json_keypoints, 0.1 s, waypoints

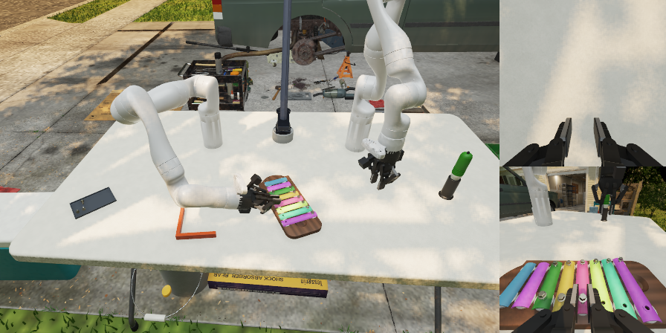R 469 -34 49, -37 86 -37, 92 40 1, 11. L 420 320 111, 0 0 -100, -91 -41 0, 30. Camera 1209 -29 790, -78 -9 -62, -9 100 -3
{"right": {"points": [512.7, -136.6, 92.9, 454.7, -39.9, 48.8, 482.9, -27.7, 49.2]}, "left": {"points": [420.1, 320.1, 230.6, 397.4, 309.4, 110.6, 443.0, 329.6, 110.5]}}

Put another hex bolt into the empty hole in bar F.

{"right": {"points": [513.2, -136.3, 92.2, 456.5, -39.1, 48.4, 481.1, -28.5, 48.4]}, "left": {"points": [419.9, 319.9, 230.8, 397.2, 309.2, 110.8, 442.8, 329.4, 110.7]}}
